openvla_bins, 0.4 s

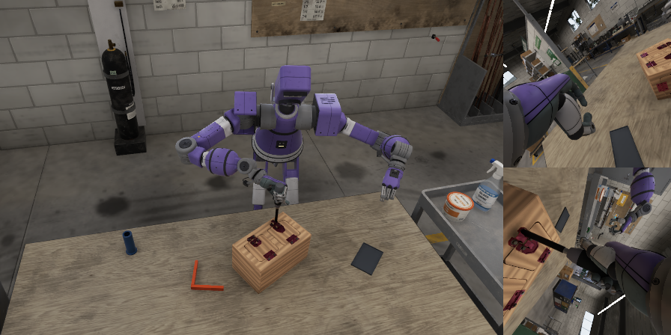R 119 159 1509, 20 85 -49, 96 -8 25, 0, tips 65 96 78, 21 30 72, 6 27 61, -12 24 56. L 532 134 1560, -17 92 36, 37 -28 88, 7, tips 17 -31 106, 18 -63 108, 7 -43 74, -10 -40 66. Base. Camera 1386, 3 -76 -64

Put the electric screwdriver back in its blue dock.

129 126 126 128 128 128 0 128 128 128 128 128 128 128 128 128 128 128 128 128 128 128 128 128 128 20 128 128 128 128 128 128 128 128 128 128 128 128 128 128 128
